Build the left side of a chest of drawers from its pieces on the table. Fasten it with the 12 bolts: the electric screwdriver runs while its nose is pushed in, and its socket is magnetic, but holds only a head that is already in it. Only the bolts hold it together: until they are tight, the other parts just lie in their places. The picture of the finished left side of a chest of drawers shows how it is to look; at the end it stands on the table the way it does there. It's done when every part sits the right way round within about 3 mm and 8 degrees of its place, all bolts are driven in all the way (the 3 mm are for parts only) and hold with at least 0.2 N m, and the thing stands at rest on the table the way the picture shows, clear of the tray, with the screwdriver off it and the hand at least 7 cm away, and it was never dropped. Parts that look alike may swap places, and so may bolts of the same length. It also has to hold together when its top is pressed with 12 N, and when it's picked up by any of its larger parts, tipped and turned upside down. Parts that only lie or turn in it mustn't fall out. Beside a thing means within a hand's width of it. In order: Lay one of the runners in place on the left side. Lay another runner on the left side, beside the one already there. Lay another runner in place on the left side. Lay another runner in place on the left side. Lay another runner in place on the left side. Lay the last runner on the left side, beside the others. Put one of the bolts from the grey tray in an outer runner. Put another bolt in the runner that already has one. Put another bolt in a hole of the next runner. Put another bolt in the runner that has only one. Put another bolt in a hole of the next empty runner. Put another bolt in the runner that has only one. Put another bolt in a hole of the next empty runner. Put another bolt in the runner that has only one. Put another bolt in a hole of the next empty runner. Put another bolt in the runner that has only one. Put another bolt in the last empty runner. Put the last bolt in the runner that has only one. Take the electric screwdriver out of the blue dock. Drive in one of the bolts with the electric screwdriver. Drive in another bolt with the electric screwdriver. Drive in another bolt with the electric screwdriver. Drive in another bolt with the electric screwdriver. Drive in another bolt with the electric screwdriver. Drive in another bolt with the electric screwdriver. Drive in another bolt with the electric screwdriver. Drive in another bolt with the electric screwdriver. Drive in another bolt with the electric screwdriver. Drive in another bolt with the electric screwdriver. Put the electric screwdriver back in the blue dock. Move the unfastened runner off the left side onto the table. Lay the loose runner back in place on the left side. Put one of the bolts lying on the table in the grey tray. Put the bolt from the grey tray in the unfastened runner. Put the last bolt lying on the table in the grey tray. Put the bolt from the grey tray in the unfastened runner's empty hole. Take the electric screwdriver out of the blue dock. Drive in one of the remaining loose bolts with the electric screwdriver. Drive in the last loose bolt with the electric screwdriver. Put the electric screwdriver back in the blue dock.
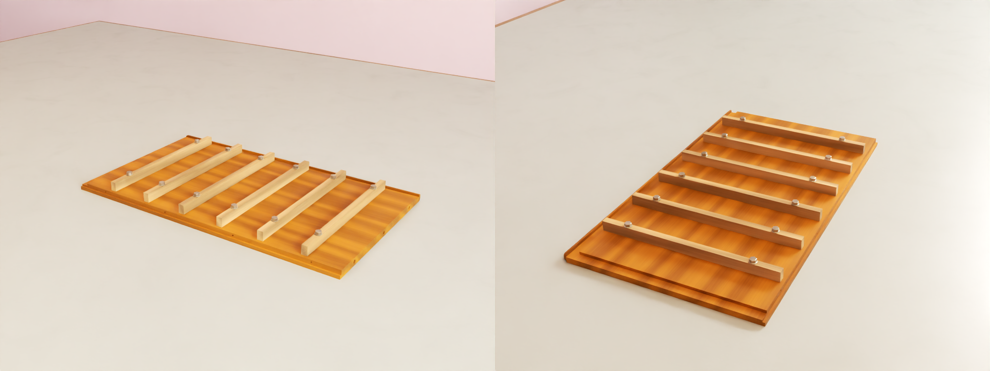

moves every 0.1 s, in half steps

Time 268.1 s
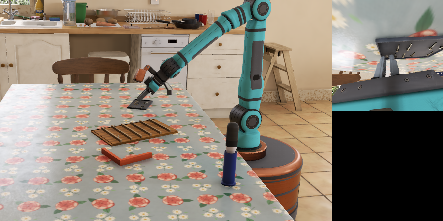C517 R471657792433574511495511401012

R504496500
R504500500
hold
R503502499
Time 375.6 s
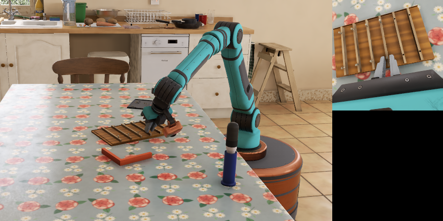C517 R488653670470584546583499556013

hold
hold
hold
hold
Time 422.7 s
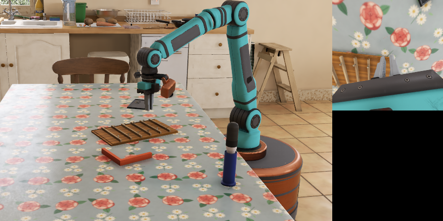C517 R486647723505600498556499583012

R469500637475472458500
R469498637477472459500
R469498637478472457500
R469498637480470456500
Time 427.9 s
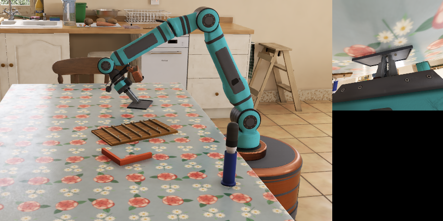C517 R469657781567573486521500598006

hold
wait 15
R503496499500502504500
R503480499502502511500
R503462492503504521500
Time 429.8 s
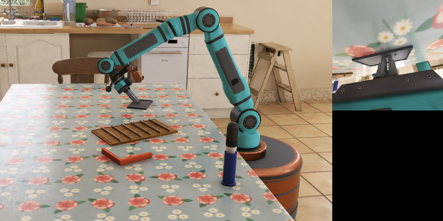C517 R469657781567573485521500598006

R508448469507508533500
R516450441511514543500
R530462410514522549500
R538476389515528550500
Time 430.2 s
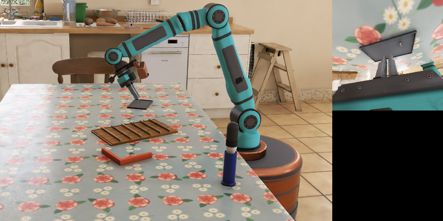C517 R471650774550585487527499596006

R541484377515532550500
R539486373517532551500
R537488372518532550500
R539488373521532549500
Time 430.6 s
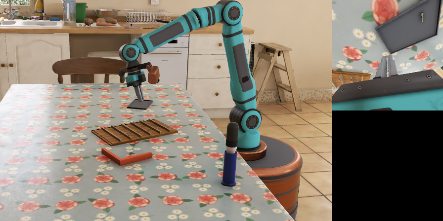C517 R476648755524597490543499590006

R541488374524534548500
R541488377525534547500
R542488380527534546500
R542486380530532543500
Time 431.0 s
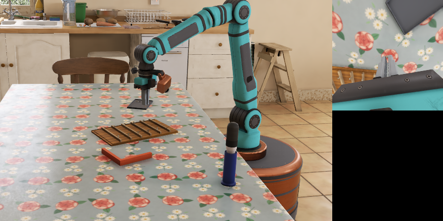C517 R482646736498600503559499581006

R544488381531532541500
R545486382533532541500
R547484383534532539500
R547488387537532535500
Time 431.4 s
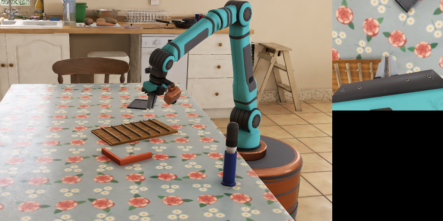C517 R488645717479595524573499569006

R538502401534530532500
R528518423530526527500
R511532457
R500534486511508509500
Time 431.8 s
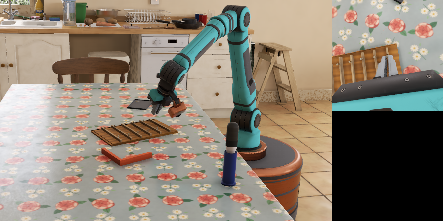C517 R493646703470585544582499557006

R495524504
R496512507
hold
hold
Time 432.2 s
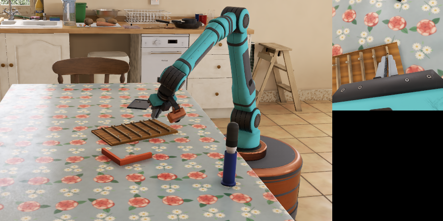C517 R493650703470584546583500556006

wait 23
R500500504
R496500509
R492502512
R490502515
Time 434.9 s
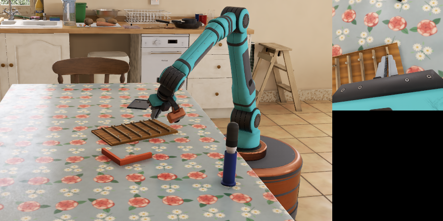C517 R492650704470584545583500556006

R490504515
R491506513
R495506511
hold
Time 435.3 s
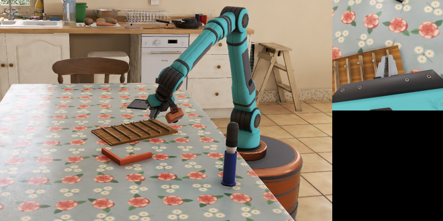C517 R491651706470584545583499556006

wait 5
R500496500
hold
R503496499
hold
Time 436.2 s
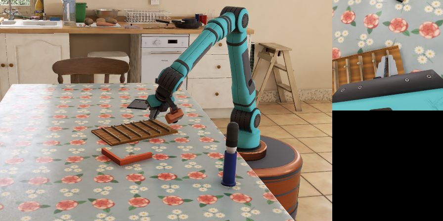C517 R491651706470584545583500556006

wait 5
R498498503
R500498504
hold
hold
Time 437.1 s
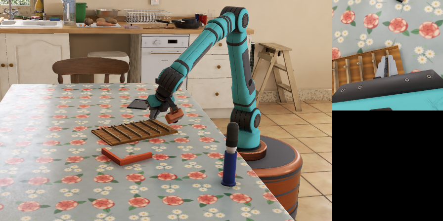C517 R491651706470584545583500556006

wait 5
R499502502
R499506502
R501508503
R502504501
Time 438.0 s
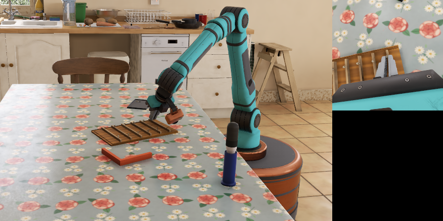C517 R490652706470584545583499556006

hold
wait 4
R499498502
R498500503
hold
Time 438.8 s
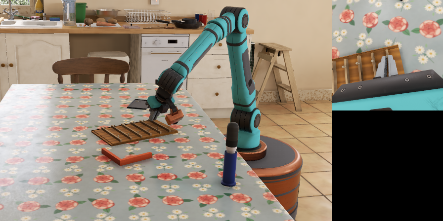C517 R491653706470584545583500556006

R499498502500500500506
hold
hold
R501498503
